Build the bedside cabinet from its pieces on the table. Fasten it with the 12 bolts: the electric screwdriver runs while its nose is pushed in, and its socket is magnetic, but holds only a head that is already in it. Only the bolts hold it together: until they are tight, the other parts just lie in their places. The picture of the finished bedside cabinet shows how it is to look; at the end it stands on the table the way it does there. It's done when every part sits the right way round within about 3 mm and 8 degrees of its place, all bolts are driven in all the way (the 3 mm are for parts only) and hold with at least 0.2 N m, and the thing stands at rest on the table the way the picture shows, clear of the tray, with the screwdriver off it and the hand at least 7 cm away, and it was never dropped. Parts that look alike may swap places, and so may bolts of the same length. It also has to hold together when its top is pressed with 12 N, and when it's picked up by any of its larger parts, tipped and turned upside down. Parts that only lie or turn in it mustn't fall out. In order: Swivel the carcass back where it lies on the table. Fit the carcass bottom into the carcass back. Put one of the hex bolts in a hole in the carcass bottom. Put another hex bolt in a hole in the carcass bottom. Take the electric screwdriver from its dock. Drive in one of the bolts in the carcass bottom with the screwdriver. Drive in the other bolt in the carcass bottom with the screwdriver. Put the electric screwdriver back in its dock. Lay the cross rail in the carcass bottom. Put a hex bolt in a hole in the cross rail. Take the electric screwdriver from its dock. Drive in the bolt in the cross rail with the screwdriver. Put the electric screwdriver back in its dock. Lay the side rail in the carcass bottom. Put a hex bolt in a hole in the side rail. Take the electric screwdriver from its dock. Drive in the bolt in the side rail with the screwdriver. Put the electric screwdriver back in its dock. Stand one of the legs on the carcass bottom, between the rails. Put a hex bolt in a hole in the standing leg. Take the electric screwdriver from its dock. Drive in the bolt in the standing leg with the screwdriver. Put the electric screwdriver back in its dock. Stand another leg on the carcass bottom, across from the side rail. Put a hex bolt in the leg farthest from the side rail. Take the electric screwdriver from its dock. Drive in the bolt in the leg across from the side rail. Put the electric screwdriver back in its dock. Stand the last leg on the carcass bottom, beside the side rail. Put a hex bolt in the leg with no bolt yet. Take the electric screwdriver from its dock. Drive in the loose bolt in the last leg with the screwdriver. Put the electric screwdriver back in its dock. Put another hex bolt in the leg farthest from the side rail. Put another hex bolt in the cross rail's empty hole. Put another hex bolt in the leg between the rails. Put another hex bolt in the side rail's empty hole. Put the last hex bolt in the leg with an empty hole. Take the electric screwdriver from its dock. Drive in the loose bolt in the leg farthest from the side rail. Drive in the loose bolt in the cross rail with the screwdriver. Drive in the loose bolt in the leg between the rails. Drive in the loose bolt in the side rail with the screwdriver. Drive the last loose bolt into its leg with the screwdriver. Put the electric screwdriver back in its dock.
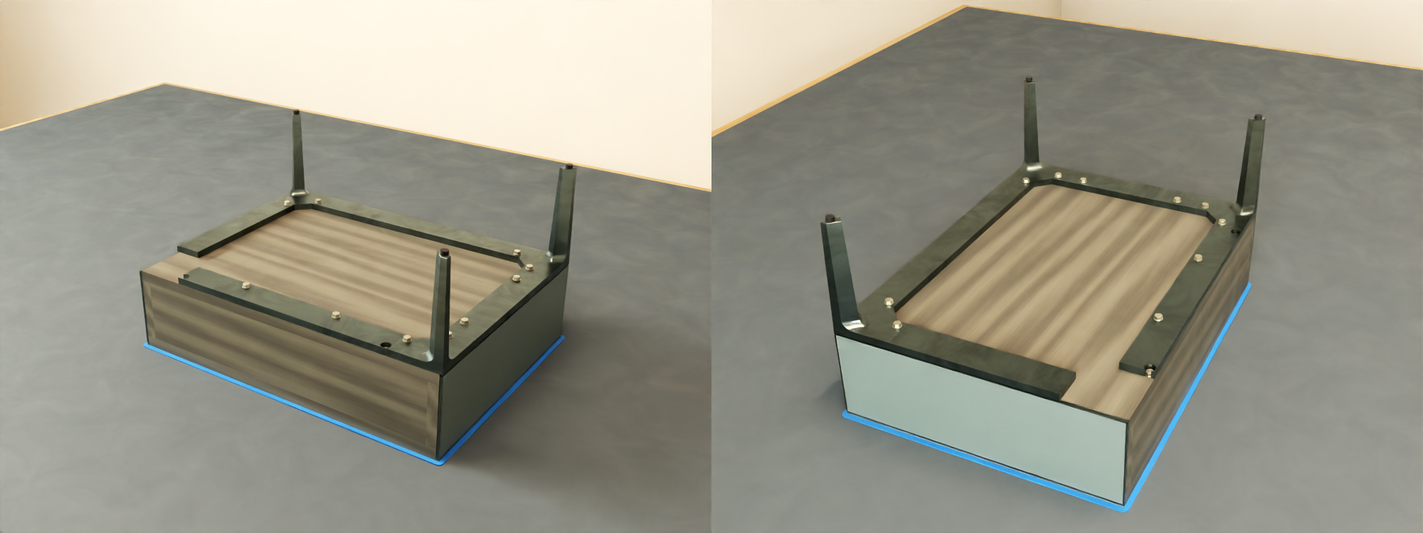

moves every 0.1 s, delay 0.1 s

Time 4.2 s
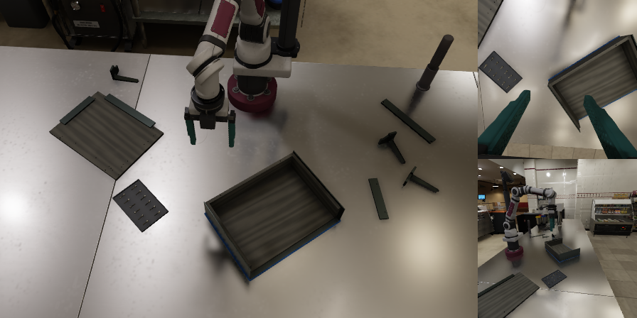C557 R485709394500600499600500493080

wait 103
R502502500500499500500
R506507499500497500500
R512514499500495500500
R518521500501492500500
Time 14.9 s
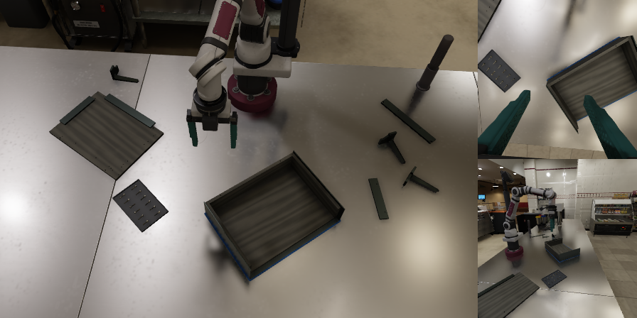C557 R487711394500600500600500496080

R525527501501489501476
R532532501500486501500
R537536503500485500500
R540537507500485499500
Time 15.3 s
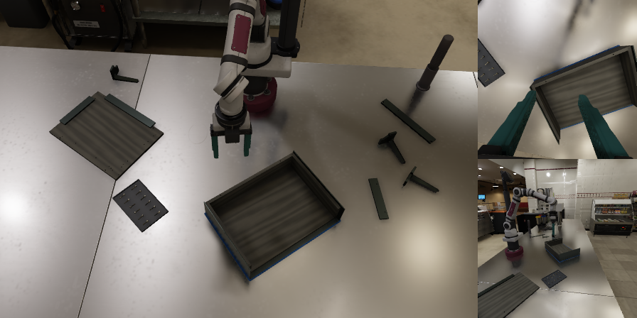C557 R500725394498600500599502516056

R540535511500485499500
R539533512500484499500
R537532514500485499500
R535532517500485499500
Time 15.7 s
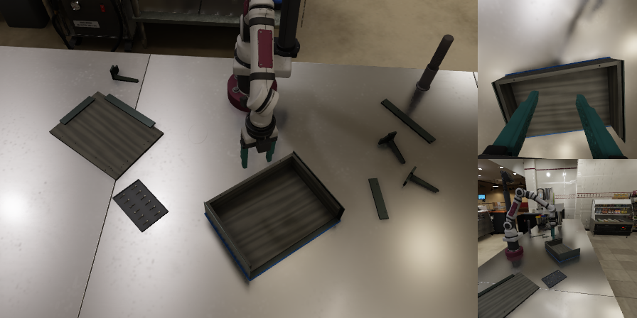C557 R516740399498600500593502537056

R532530519500486499500
R529526518500488498500
R523520515500491498500
R515514511500494499500
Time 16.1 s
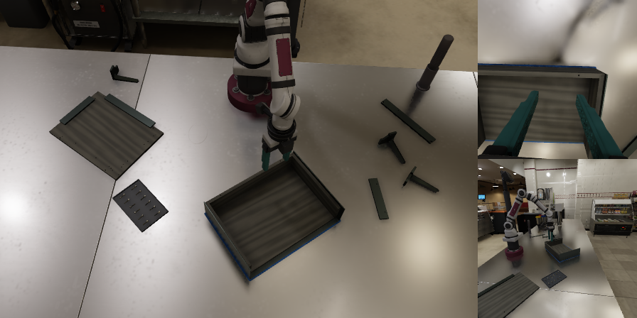C557 R527750405499600500586501551056

R508508507500496499500
hold
R501500501
hold
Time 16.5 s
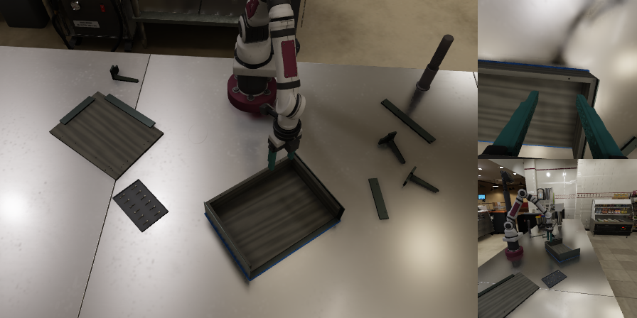C557 R530753408500600500583500556056

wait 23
R500502500
R499505500
R499510500
R499517500
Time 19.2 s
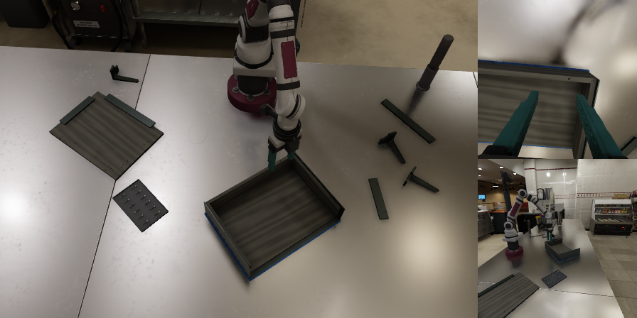C557 R530754408500600500583500556056

R500524500
R500530499
R500533500
R499529501
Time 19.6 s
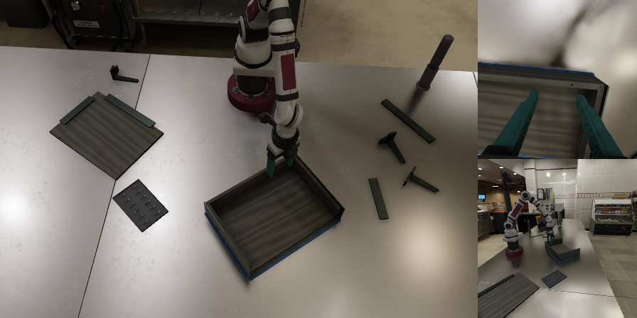C557 R530765408500600500583500556056

R497523503
R495515505500499500500
R493509506500497500500
R490504506499494500500
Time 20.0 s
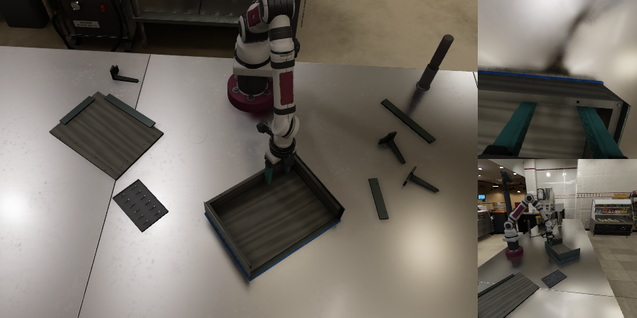C557 R528774409500600500583500556056

R486502507500492500500
R482503509501489500500
R481503510501488500500
R480503509500489500500
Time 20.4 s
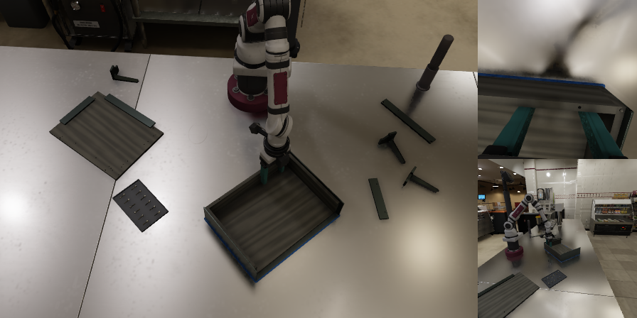C557 R525774410500600500576500564056

R479503509500490500500
R479503509500491500500
R479504509500491500500
R479504508500491500500
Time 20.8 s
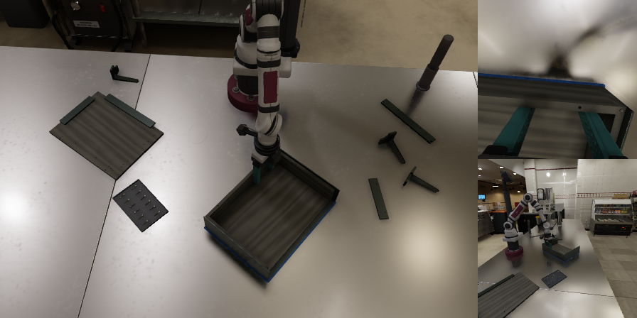C557 R518774411500600500563500578056

R479504506500490500500
R480504505500490500500
R480504504500490500500
R479504504500490500500
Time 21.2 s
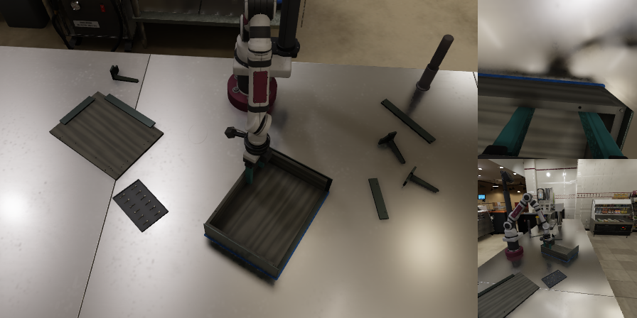C557 R512774411501600500552499586056

R479504503499489500500
R479503503499489500500
R479503502499488500500
R479503501499488500500
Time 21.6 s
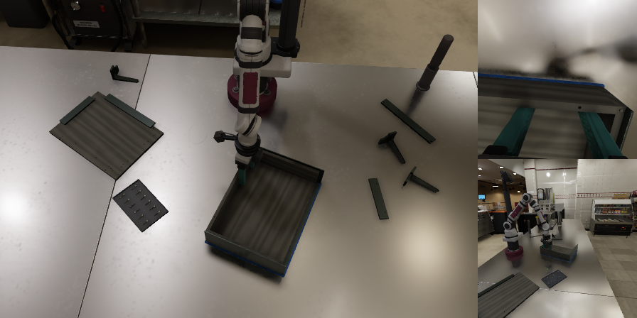C557 R506774410501600501539499592056

R479502500499488500500
R480502499498487500500
R480501497498486500500
R481502496498486500500
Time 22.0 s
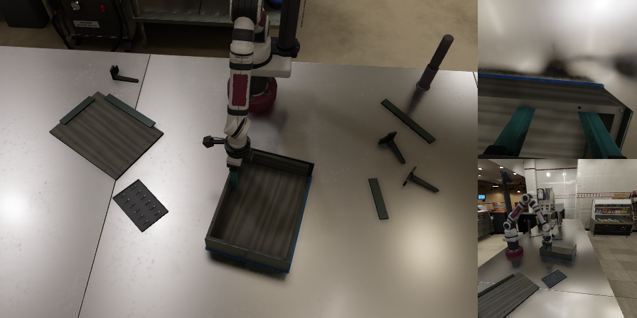C557 R498774409500600501524499597055

R481502495499486500500
R481502494499485500500
R480501494498485500500
R480501493498485499500
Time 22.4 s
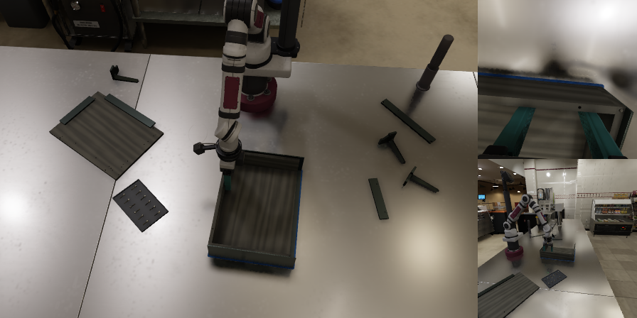C557 R493774406500600502511498599055

R481501492499485499500
R482501491499486499500
R483501490498486500500
R484502490498487500500
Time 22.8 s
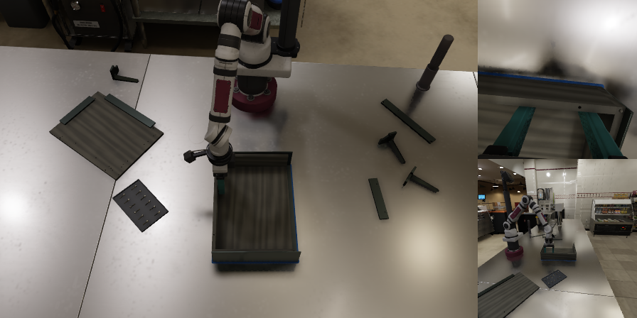C557 R487774403500600502493498600056

R486502492498488499500
R489502493498491499500
R491502495498493499500
hold
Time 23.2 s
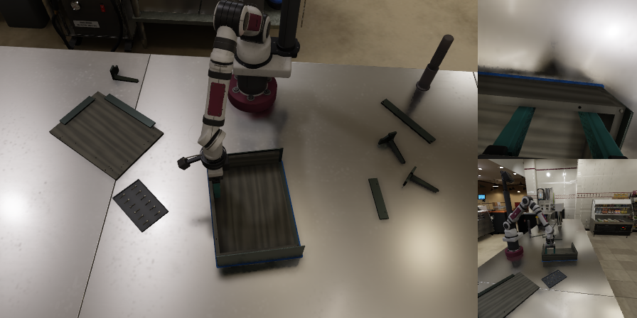C557 R484774400500600502483498599056

hold
hold
hold
hold
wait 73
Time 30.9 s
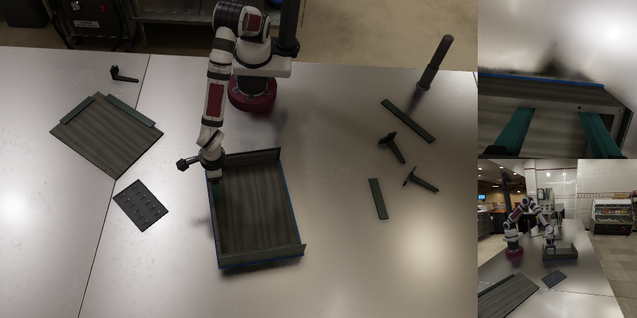C557 R483774399500600501482499598055

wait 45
R498501500
R499499500
R501494500
R502487501
R503478501
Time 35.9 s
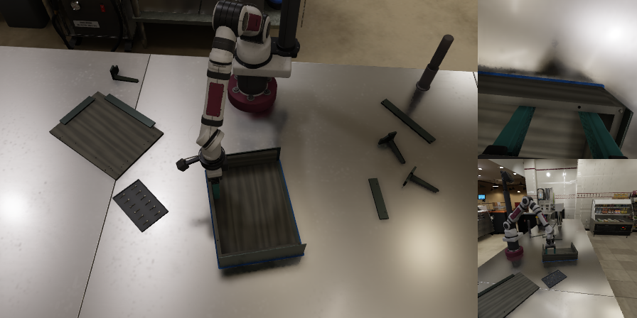C557 R483774399500600501480499598056

R503472501500499500500
R502469501
R501470501500501500500
R498473502500503499500
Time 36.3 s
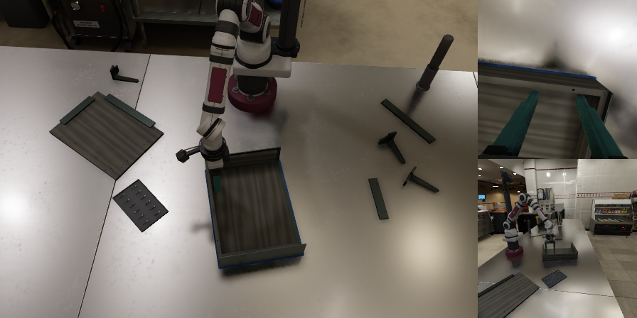C557 R484761400500600500479500598056

R494478503501507497500
R491485505501511496500
R490491506500514495500
R490496507500517495500
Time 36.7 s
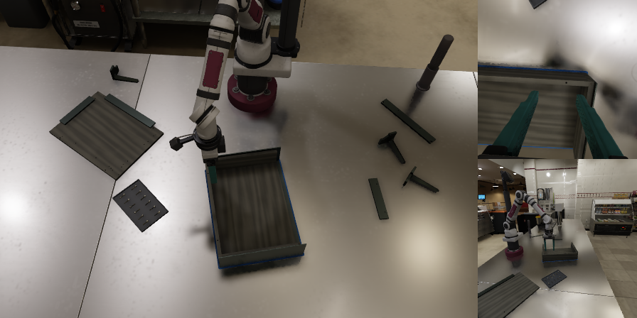C557 R482753402504600500491501600056

R490499507500519495500
R490500508500519495500
R489499509500518495500
R488498509500518495500
